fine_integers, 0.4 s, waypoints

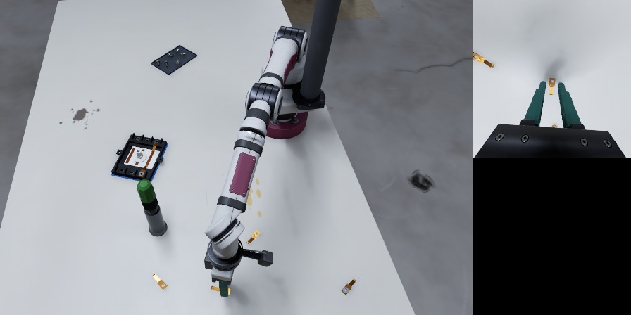R 247 525 797, 1 5 -100, 36 93 5, 25. Camera 275 837 1661, -10 -61 -78, -99 15 1
24697,52530,79652,5740,30861,805,2507

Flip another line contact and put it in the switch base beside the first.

24730,52699,79548,5718,30855,920,2507
